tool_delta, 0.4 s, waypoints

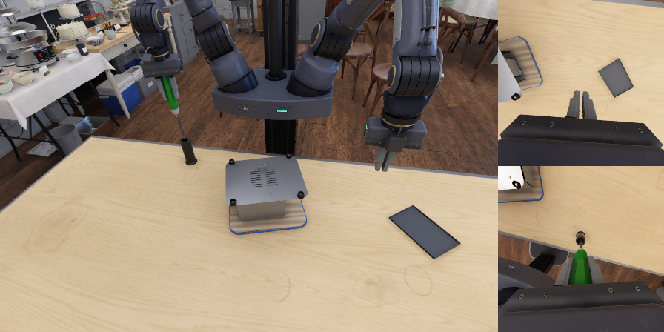R -291 365 790, 0 100 0, -99 0 -10, 27. L 290 445 474, 0 100 0, 97 0 -26, 5. Camera 657, -6 66 75, 100 8 0

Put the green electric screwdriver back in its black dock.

R499499507500500500473 L500500500500500500502
